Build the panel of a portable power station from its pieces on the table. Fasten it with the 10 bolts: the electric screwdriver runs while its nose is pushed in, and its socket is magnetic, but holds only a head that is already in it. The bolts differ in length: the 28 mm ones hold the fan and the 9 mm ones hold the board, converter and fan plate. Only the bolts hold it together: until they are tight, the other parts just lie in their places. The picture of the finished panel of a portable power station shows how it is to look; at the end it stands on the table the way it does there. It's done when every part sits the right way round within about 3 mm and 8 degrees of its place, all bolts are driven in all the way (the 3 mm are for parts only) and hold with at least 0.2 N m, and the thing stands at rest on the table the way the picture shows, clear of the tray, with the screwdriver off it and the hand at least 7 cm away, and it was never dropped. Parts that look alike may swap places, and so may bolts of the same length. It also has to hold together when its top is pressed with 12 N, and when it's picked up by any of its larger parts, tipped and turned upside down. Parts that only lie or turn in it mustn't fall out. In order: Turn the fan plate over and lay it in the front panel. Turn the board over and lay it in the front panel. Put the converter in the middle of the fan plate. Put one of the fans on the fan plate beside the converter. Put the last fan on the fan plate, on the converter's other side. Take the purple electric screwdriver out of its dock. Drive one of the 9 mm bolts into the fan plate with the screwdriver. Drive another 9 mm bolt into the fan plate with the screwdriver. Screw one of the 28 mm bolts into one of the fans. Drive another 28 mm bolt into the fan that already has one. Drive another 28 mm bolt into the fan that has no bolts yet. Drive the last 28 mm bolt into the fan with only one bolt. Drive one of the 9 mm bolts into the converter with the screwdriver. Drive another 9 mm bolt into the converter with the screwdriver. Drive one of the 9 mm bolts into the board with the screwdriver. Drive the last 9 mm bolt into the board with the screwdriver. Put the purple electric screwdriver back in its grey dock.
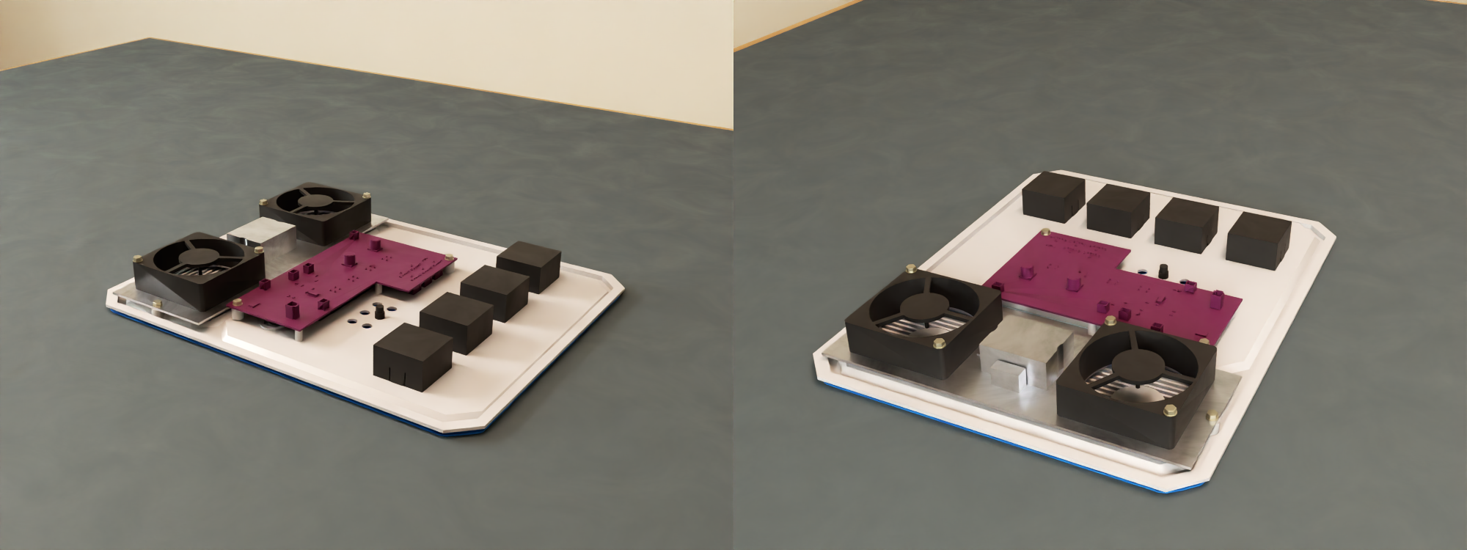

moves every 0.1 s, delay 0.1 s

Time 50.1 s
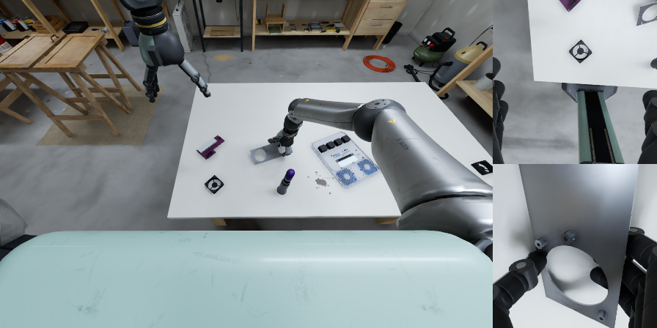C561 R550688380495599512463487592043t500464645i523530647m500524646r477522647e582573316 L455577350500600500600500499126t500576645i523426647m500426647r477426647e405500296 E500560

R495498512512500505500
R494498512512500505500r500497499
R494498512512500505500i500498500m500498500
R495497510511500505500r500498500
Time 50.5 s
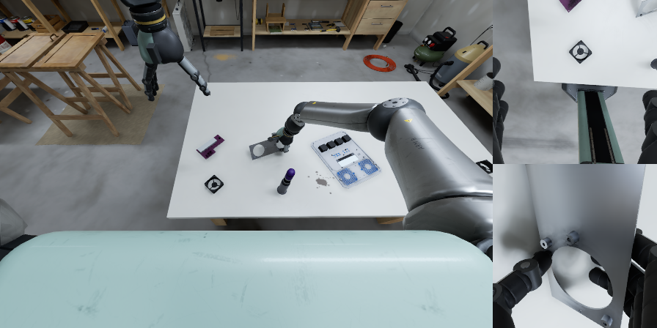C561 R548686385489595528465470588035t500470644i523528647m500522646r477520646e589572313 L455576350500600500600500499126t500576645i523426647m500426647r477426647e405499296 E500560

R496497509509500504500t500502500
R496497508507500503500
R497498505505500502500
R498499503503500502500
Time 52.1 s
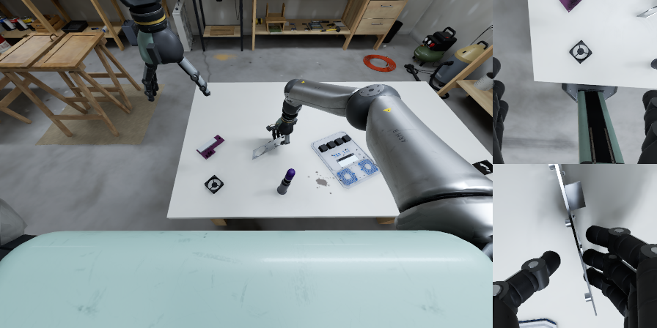C561 R548674383499600502463498593016t500479643i523518645m500514645r477514646e571566319 L455576350500600500600500499126t500576645i523426647m500426647r477426647e405499295 E500560

R504504492t500501500i500501500m500503500r500503500
R503508495t500493501i500508501m500510501r500511501
R501512497t500488502i500513501m500515501r500516501
R500515498t500489502i500511501m500513501r500513501
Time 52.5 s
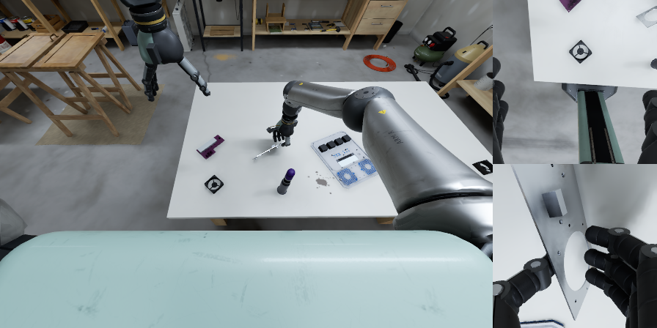C561 R549678381499600500464500593028t500476644i523523646m500521646r477522646e570569319 L455576350500600500600500499126t500576645i523426647m500426647r477426647e405499296 E500560

R500516498
R501517497m500504500
R501515497
R501513497t500499500i500501500r500501500
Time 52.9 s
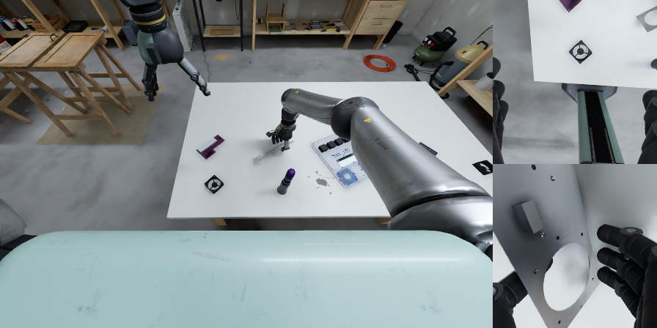C561 R549686381499600500464500593042t500469645i523529646m500529646r477529647e565575317 L455576350500600500600500499126t500576645i523426647m500426647r477426647e405499296 E500560

R501508497
R500505496t500498500i500502500m500501500r500502500
R502501496t500495500i500505500m500505500r500505500
R502501494t500492500i500508500m500508500r500510500
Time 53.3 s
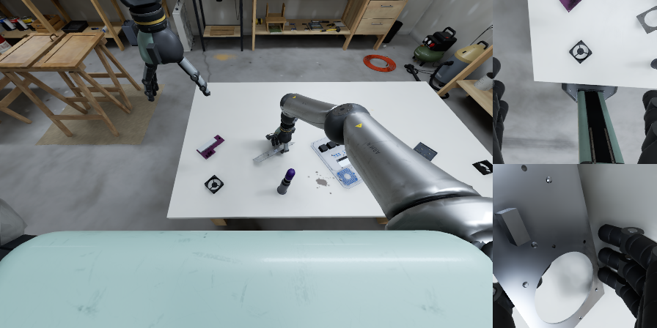C561 R549688381499600500464500593045t500468645i523531646m500531646r477530646e564577317 L455576350500600500600500499126t500576645i523426647m500426647r477426647e405499296 E500560

R503501492t500487500i500510500m500510500r500514500
R503500492t500483500i500511500m500514500r500518500e506496501
R503500492t500480499i500514500m500517500r500520499
R503500493t500482499i500517500m500520499r500521498
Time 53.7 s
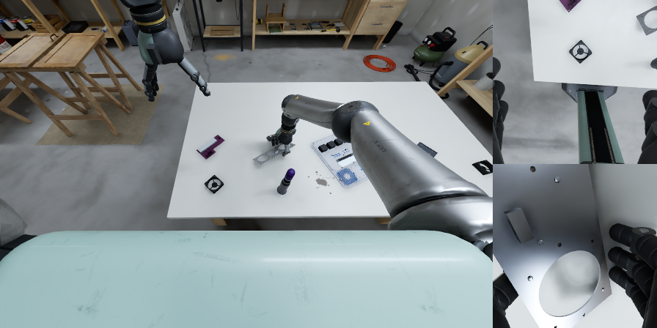C561 R550689379500600500464499593074t500452645i523543646m500544646r477547646e569575317 L455576350500600500600500499126t500576645i523426647m500426647r477426647e405499296 E500560

R503500492t500489500i500516500m500520499r500519498
R503500492t500493500i500516499m500518498r500507500
R502500493i500513499m500504500r500499501
R503499493i500509499m500496501r500495502
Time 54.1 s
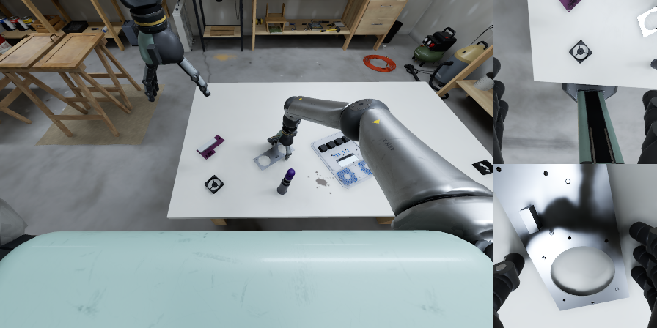C561 R551689376499600500464499593106t500441645i523561646m500565645r477562645e573574317 L455576350500600500600500499126t500576645i523426647m500426647r477426647e405499296 E500560

R502499493i500503500
R502499494i500496501m500496501
R502495495t500500501i500498501
R502490497t500504501i500496501m500498500r500497500
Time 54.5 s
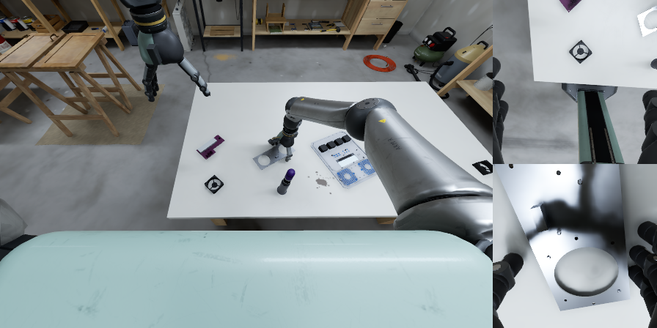C561 R552688374500600500464500593101t500440645i523562646m500559647r477559647e576573317 L455576350500600500600500499126t500576645i523426647m500426647r477426647e405499296 E500560

R500480499500499500500t500509501i500496501m500496500r500496500
R499473499500496500500t500511501i500494501m500495501r500495501
R498475498500485500500
R497484495499473500500t500493499i500499499m500502500r500502500
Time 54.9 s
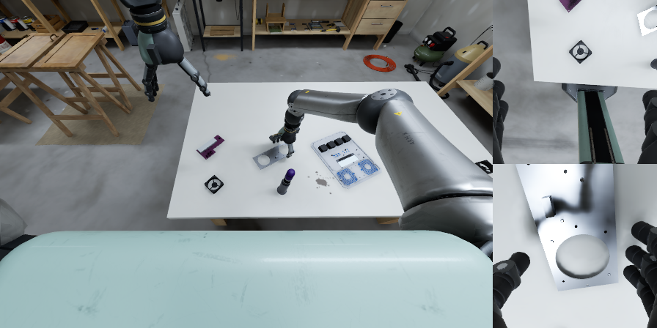C561 R551679374499600500454499589087t500450646i523557647m500555647r477555647e580566317 L455576350500600500600500499126t500576645i523426647m500426647r477426647e405499296 E500560

R497491495499467499500e493487504
R496494496499465500500
R497496496499466500500e494496502
R497496496500466500500
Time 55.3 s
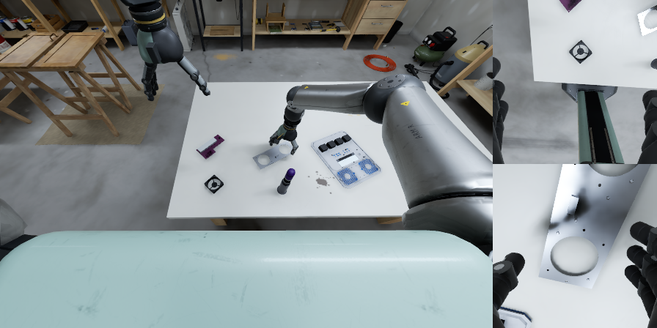C561 R550675373500600499416501555098t500441645i523558646m500557647r477557647e580560318 L455575350500600500600500499126t500576645i523426647m500426647r477426647e405499295 E500560

R497496495499465500500e496500500
R497495495499464500500
R497496494499465500500e497501500
R496496495499465501500
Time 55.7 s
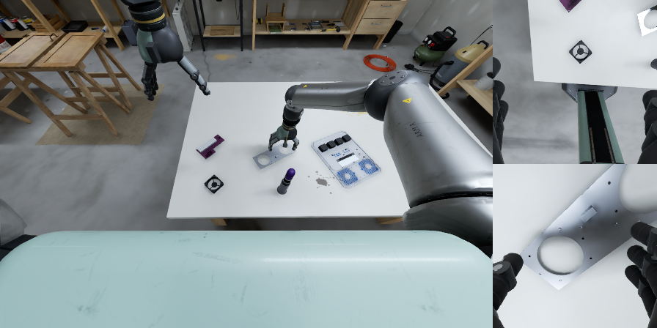C561 R548674371501600498400501504099t500440645i523558646m500557647r477558647e579559318 L455575350500600500600500499126t500576645i523426647m500426647r477426647e405499296 E500560

R497497495499465501500e496500501
R496497495500465500500e497501500
R496497495500465500500
R497496495499466501500e496500501
